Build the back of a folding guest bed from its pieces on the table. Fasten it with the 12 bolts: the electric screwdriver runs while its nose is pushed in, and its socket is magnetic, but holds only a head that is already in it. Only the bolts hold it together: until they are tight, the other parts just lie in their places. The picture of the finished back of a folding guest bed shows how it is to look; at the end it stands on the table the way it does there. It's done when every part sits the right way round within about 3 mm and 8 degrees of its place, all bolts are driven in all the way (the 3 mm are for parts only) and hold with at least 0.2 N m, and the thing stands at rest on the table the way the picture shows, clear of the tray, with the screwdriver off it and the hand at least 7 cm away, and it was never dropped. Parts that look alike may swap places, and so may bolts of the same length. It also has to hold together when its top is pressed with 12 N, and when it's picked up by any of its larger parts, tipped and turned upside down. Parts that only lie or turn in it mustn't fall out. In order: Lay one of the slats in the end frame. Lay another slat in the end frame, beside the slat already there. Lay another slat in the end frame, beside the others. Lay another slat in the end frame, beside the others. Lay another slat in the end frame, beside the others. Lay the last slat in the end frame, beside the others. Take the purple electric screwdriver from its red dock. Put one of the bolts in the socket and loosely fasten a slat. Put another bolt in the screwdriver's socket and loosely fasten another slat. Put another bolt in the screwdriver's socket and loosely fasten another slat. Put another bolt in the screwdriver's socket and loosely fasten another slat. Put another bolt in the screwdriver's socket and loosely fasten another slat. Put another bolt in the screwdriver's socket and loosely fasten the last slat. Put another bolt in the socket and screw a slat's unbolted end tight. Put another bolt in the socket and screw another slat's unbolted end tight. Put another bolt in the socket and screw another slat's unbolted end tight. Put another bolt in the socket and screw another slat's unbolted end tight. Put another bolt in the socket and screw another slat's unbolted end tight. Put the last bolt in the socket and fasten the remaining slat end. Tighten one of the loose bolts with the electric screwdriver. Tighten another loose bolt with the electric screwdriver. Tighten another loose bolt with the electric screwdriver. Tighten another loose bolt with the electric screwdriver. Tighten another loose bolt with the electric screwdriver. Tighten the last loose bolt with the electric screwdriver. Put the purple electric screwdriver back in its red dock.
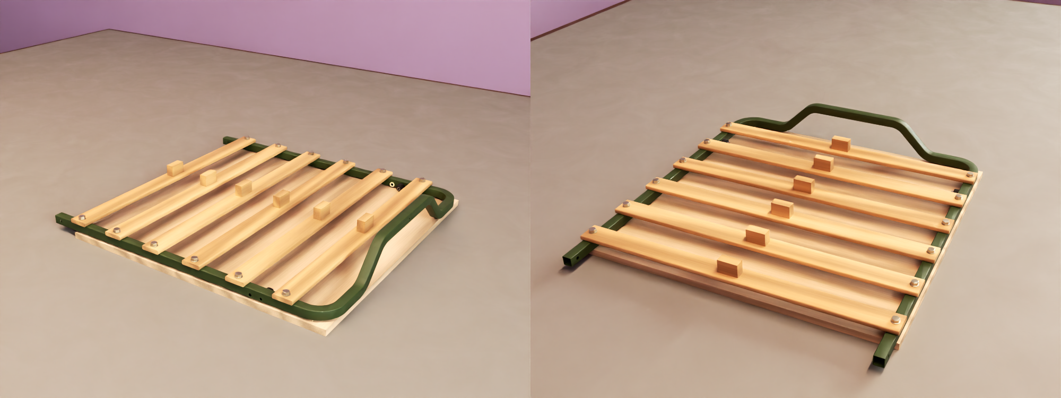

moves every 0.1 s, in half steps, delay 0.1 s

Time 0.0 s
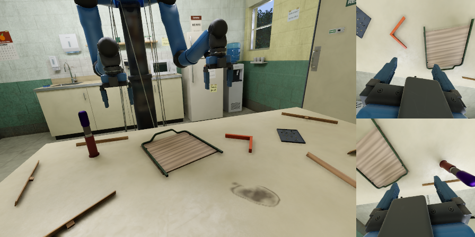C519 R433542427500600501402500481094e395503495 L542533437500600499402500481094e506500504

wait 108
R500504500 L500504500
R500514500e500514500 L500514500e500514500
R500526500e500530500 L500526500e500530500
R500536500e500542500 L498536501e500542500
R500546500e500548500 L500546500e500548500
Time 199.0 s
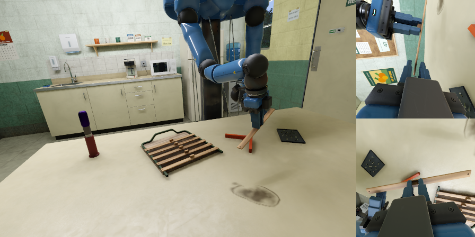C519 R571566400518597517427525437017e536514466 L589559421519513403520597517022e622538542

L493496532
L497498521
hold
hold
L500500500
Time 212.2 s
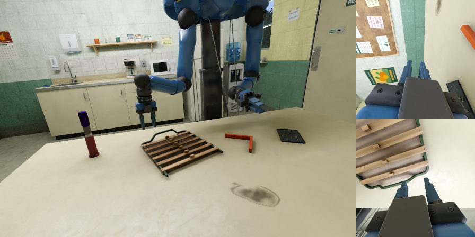C519 R454577446499600498407498463050e505536509 L588559427519513403520597517022e625538546

R411452483496532501505
R418454485494534502500
R426458486494536502504
R433460485494536502500
R437462487494536502503
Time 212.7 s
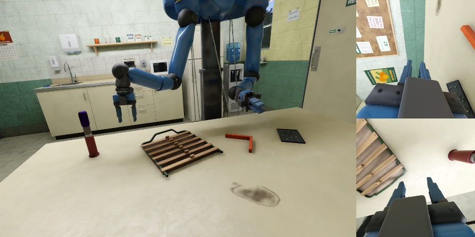C519 R431565441497600494400496494059e490530498 L588559427519513403520597517022e625538546

R443464487496536501500
R446466488496536501500
R446468488494536502500
R447470489493534501500
R450470489493534501500
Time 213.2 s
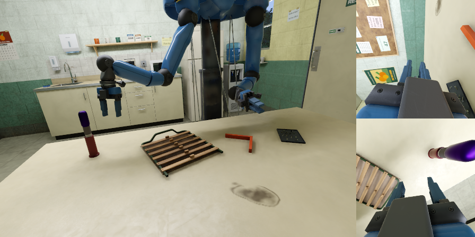C519 R416556437493599491404496529062e479522492 L588559427519513403520597517022e625538546

R454470491494536502500
R455470493494536502500
R457472492494536502500
R457474492494536502500
R458476490494536502500
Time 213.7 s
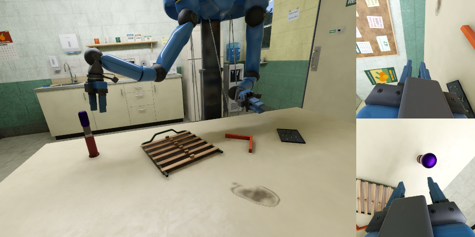C519 R403548434488599489420497560062e470515488 L588559427520513403520597517022e625538546

R462478492494532502500
R468480495496528501500
R476484496496522501500
R483490496496516501500
R492496499
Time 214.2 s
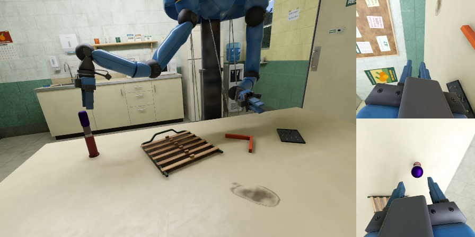C519 R394543432484598488438500579062e465509485 L588559427520513403520597517022e625538546

R497498500500502500500
R500498500
hold
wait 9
R500502500
R491514495
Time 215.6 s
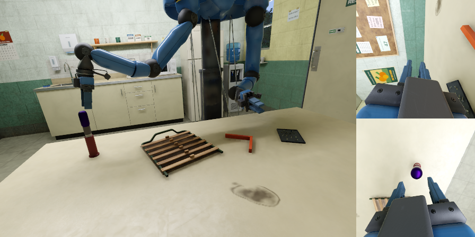C519 R393542432484598488440500580062e464508485 L588559427520513403520597517022e625538546

R480530491
R471550487
R471568487
R480570491
R492562496
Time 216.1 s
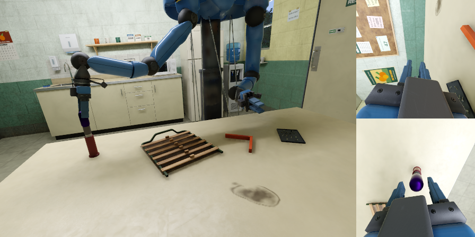C519 R388553429485598488440500580062e461505483 L588559427519513403520597517022e625538546

R500548500
R501534502
R501520502
hold
hold
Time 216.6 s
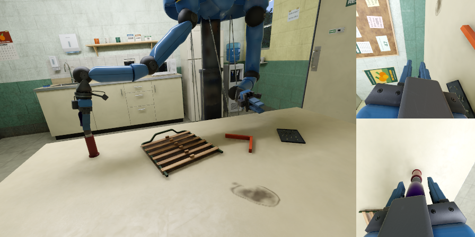C519 R387565429484598488440500580062e461504483 L588559427520513403519597517022e625538546

R500498500500500500460
R500498500500500500460
R500498500500500500460
hold
R500500500500500500460
R500500500500500500490
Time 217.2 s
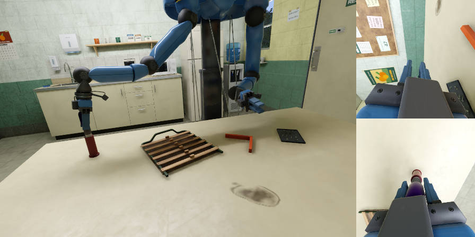C519 R387565429484598488440500580040e461504483 L588559427520513403520597517022e625538546

R500500500500500500490
R500500500500500500490
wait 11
R500490500
R500470500
R502442499
R503414500
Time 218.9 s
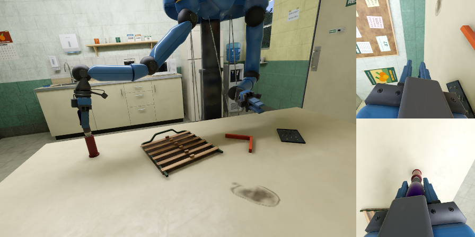C519 R387562429484598488440500580040e461505483 L588559427520513403520597517022e625538546

R503404500
R500406500
R500420500
R500442500
R500464500
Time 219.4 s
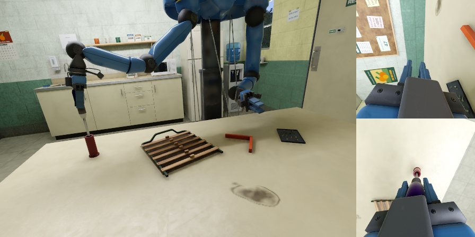C519 R387539429484598488440500580040e459502482 L588559427520513403520597517022e625538546

hold
hold
hold
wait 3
R500492500 L501496502
R501480502e502480499 L501484502e500480500
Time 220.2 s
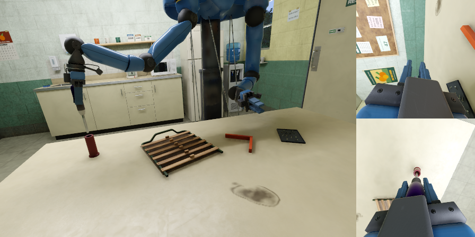C519 R387536429484598488440500580040e458500482 L588559427520513403520597517022e625538546

R501464502e503464500 L501466502e500462500
R501450502e502452499 L501454502e500450500
R501448502e502448499 L501450502e500448500
R501448502e502450499 L500452500e500448500
R501458502e503458500 L500462500e500454500
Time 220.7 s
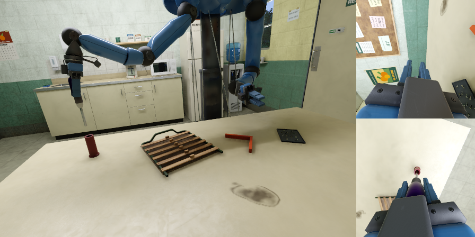C519 R387527429484598488440500580040e458491481 L588549427520513403520597517022e625529547

R500474500 L502476499
hold
R503496500 L501498502
hold
hold
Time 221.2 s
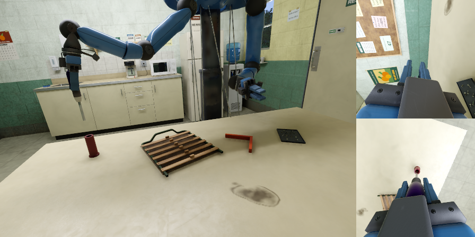C519 R387521429484598488440500580040e458486481 L588544427520513403520597517022e625523546

R501496502
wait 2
B500498497
B499490489
B498479479
B498470470
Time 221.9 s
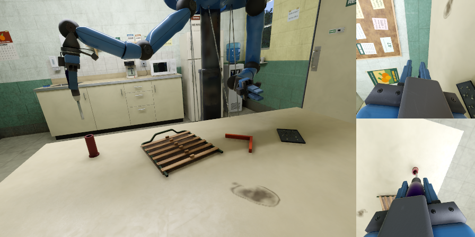C519 R383520432483598489442500581040e456486483 L583544427517513402519597517022e623523546

B497464463
B496460459
B496461460
B497466464
B497473471
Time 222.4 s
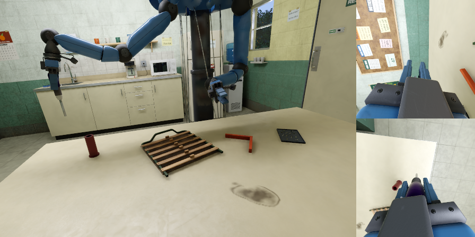C519 R344522459483598491454500589040e427486498 L542544425503513401523596514022e602523537

B498483481
B500493492
hold
hold
hold
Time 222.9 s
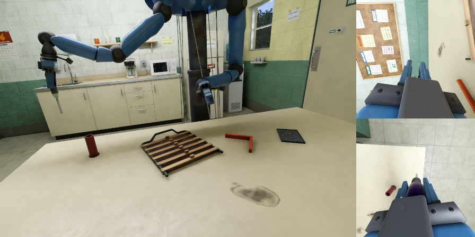C519 R335521469482598492458500591040e416486506 L531543425499513401523597513022e593523534

hold
hold
hold
hold
hold
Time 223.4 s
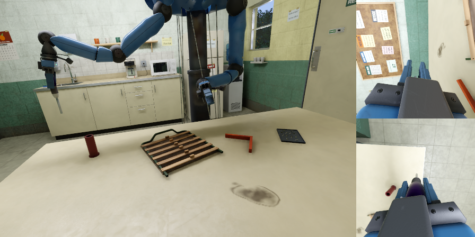C519 R335522469482598492459500591040e416486506 L530543425498513401523597513022e593523534

hold
hold
hold
hold
hold
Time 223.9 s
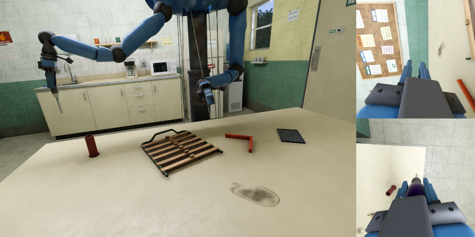C519 R335521469482598492458500591040e416486505 L531544425498513401523597513022e593523534

hold
hold
hold
hold
hold
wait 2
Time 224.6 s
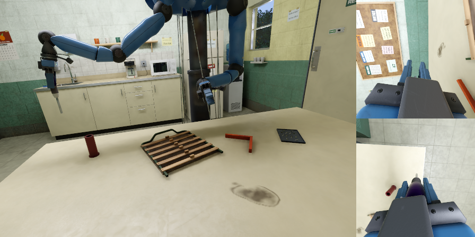C519 R335521469482598492458500591040e416486505 L531543425498513401523597513022e593523534

hold
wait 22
R510502487499496498500 L508502501501496504500
R522508467497492500500 L520504502500490510503
R536516447494486499500 L533508502501484514500
R549520431493482498500 L545512502502478519500
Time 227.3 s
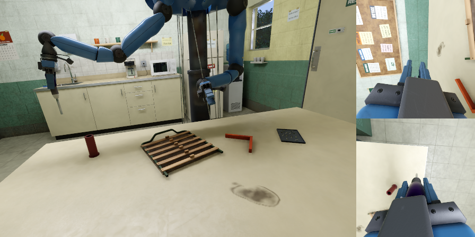C519 R337523465483598490456501590040e417487504 L533544425501513401519597514022e593523534

R560522422493480498500 L551514502502474522495
R566524420492478499500 L551514502503472523494
R569526420490478498500 L551516502502472524500
R570526422491478495500 L549516503502472524500
R573524425491478495500 L548516505503472523500
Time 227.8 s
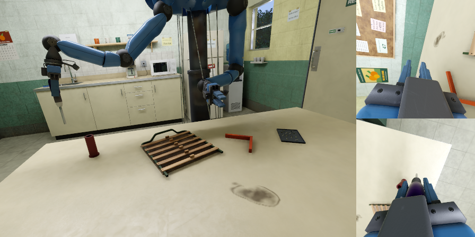C519 R354530445487597480440508579040e426493499 L546548426521518404495598517025e593523534

R574524429492478496500 L549514503503472523500
R579526432492478496500 L551516505502472524500
R586522434492478496500 L552518506502472524490
R590520439491478495500 L552518506503472523497
R591518443491478495500 L551516505503472523500
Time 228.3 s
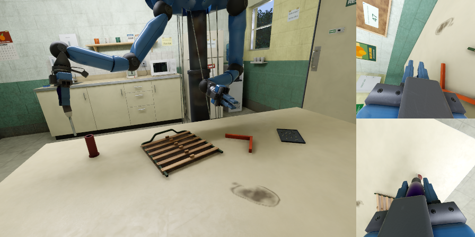C519 R376538425497596471425517564040e436499494 L559553427541527413468594514015e592523533

R590518446491478495500 L548516505502472524500
R592520448491478495500 L546518506502472524500
R594516451491478495500 L548518507503472523500
R597514457492478494500 L548516507503474523497
R597514464492480494500 L546516506502474524500
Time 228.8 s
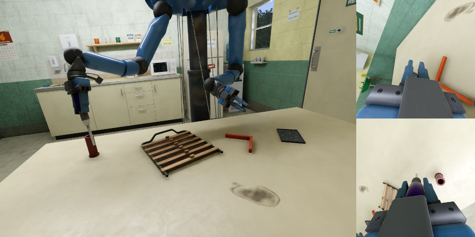C519 R401543411508593463414525545040e447504493 L573558429555540426445583504017e592523533

R598512468492480494500 L546516506502472524496
R602516473492478494500 L546516506503472523507
R603518474491478492500 L545518504503472523500
R606516478491478492500 L545518504502472524500
R605512483491478492500 L544518506502472524500
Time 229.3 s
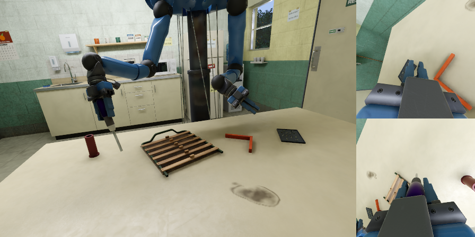C519 R429549402522589460409533525040e458509494 L586563431561555443428569489013e591523532

R608510489491478492500 L545518507503472523500
R609508493492480491500 L545516507503474523497
R608504499494480492500 L543516508502474524500
R608504505492478491500 L543516508502472524500
R609506509492478491500 L543516508503472523500
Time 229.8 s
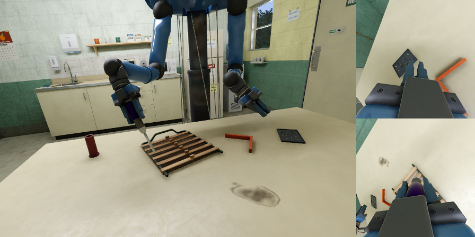C519 R459552400536584459409541504040e468514498 L598568432559570459419551470013e591523531

R605508512492478491500 L543516508503472523496
R605508514494478489500 L543516508502472524500
R606506519494480489500 L542516507502474524500
R607504526494480489500 L542516507502474522500
R606502534494478489500 L539516507503472523500
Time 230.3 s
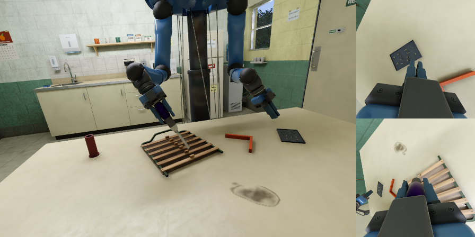C519 R489554404551578463414549483040e476517504 L610573435550583476420533450008e591523528

R603500540495478488500 L538516505502472524500
R601498544494480487500 L539516504502472524500
R598498549494480487500 L539514504503472523500
R595500556495480488500 L539514504503474523500
R588500557495480488500 L541514505501474523500
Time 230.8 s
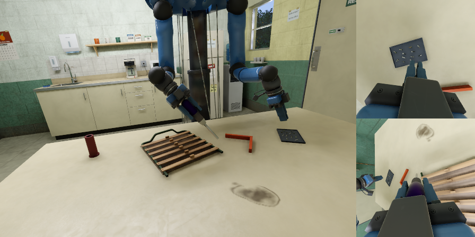C519 R517555416566569471425556464040e482521513 L621578436534593489431517430008e592523522

R580496553497480490500 L539514507502472524500
R561494543498484491500 L539512507503472523500
R542496533499490493500 L539514507503474523500
R522498518 L537514504502474522500
R506498508500498497500 L533512502501476520500
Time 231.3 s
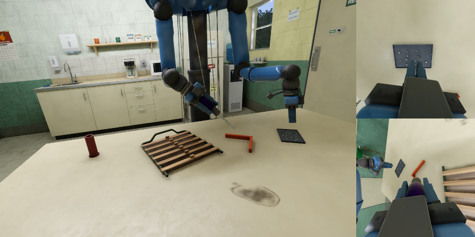C519 R536555429575563480437561452040e485522520 L632582438514599497448504414008e598521514

L525508502503482516500
R497498500 L517504502502488512500
L508502501499492506500
hold
L500498503500500500500
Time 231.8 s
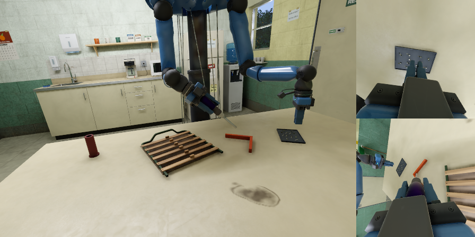C519 R537555430576562481438561451040e485522521 L638585438500600499462499407008e603520510

hold
hold
L500500500
hold
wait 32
L503502500500492500500
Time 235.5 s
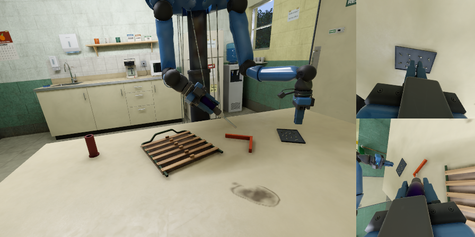C519 R537555430576562481438561451040e485522521 L638585438500600499462499407008e603520510

L503504500500484500500
L503506500500476500500
L503508500502468499500
L501508502500464497500
L500508503499464498500
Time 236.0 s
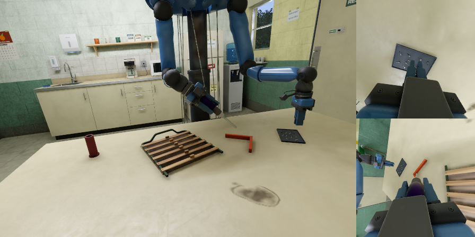C519 R537555430576562481438561451040e485522521 L639586438501600500483500401008e603520509

L500510503500464500500
L501510502502464499500
L501510502500464497500
L501510502499464498500
L501510502500464500500
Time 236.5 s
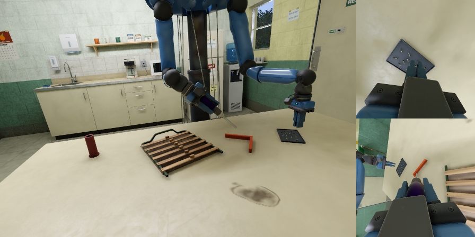C519 R537555430576562481438561451040e485522521 L639589439502600500518500402008e603520509

L501508502500462500500
L501510502500462500500
L501510502500464497500
L500508500500464497500
L498508501500464500500
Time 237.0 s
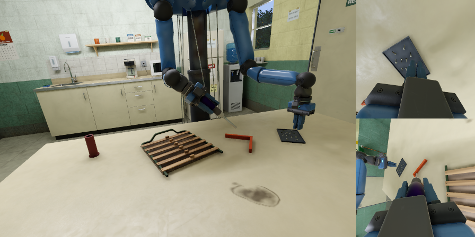C519 R537555430576562481438561451040e485522521 L640592439503600501551500414008e603519508

L500510503500464500500
L501510502499464498500
L503508500499466498500
L501506502500470500500
L500504503500478500500
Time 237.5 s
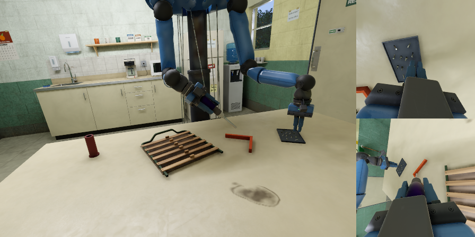C519 R537555430576562481438561451040e485522521 L640595439503600502577499436008e603519508

L500502500500486500500
L500502500500492500500
hold
hold
hold
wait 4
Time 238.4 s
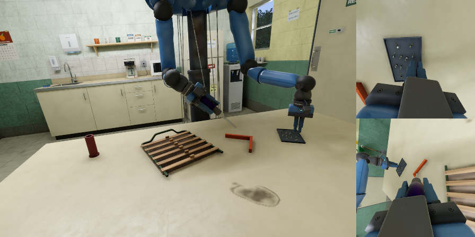C519 R537555430576562481438561451040e485522521 L640596439502600502583499444008e604519507

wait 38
L500502500500498500500
L495510497500494500500
L492516494500492500500
L493520495
L496520498500496500500
L500516500
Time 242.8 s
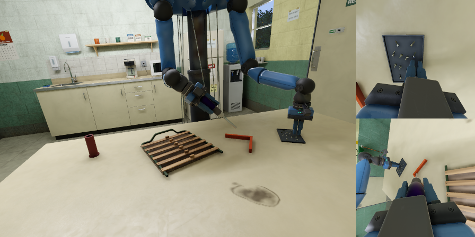C519 R537555430576562481438561451040e485522521 L639599438502600502585499447008e604519506

L500510500
L500506500
hold
hold
L498502501502500499492
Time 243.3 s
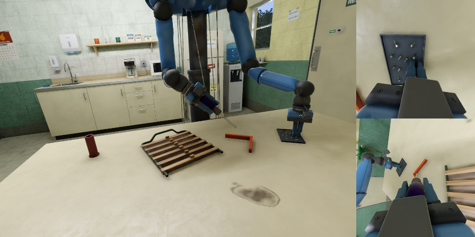C519 R537555430576562481438561451040e485522521 L638601438502600502586499448008e605518505

hold
hold
hold
hold
hold
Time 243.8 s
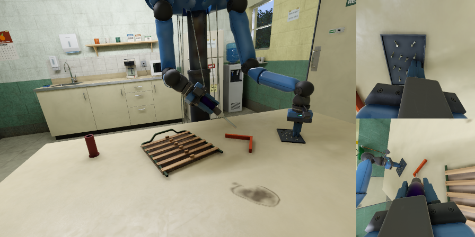C519 R537555430576562481438561451040e485522521 L638601438503600503586499448002e604518505

hold
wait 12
L500498500
L496480501498502501500
L486464501498508504500
L460462499495518509500
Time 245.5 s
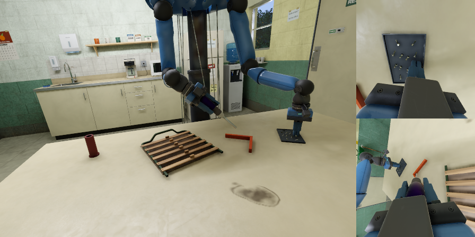C519 R537555430576562481438561451040e485522521 L637598438502600502585499447002e604519506

L437468495491526515500
L426472491491530518500
L424472490491532518500
L423476491491532518500
L424480493492532519500
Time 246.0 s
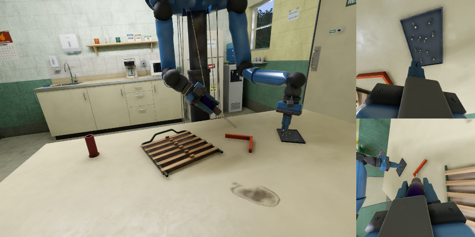C519 R537555430576562481438561451040e485522521 L619590435488599495568504427002e599521512

L422482494492532519500
L421484495491532518500
L422490494491532518500
L427496493490532519500
L427500493490530519500
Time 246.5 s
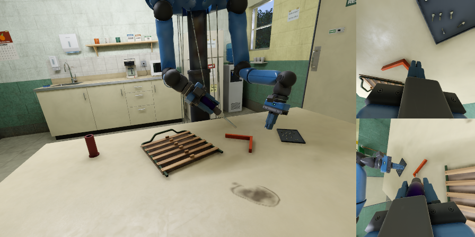C519 R537555430576562481438561451040e485522521 L598586433471595494541507409002e596521513

L425504494491530518500
L425506494491532518500
L425506494491532518500
L429506496491530518500
L439506496493526516500
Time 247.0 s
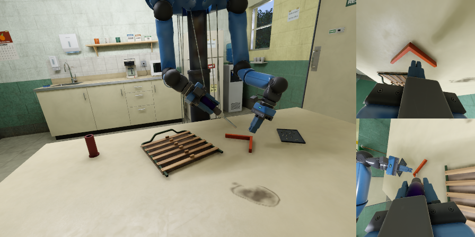C519 R537555430576562481438561451040e485522521 L577588431454589497511503401002e594521511

L456504497495518512500
L470500499497512505500
hold
L497498500498502501500
hold
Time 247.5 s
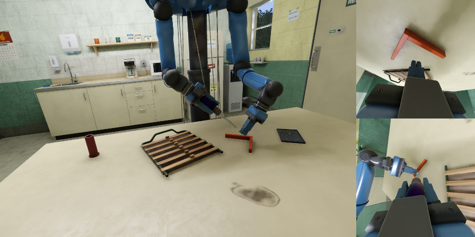C519 R537555430576562481438561451040e485522521 L568589430448585500498499400002e593520507

hold
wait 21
L500498503
L498490504
L495484504
L494484502
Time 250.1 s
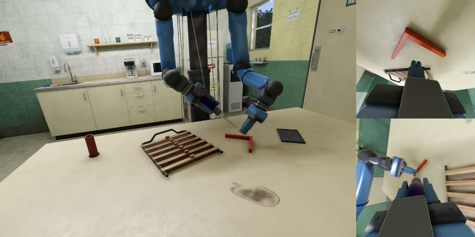C519 R537555430576562481438561451040e485522521 L568587430448585500498499400002e593520508

L491488502
L490490500
L493490501
L496494501
L497496503
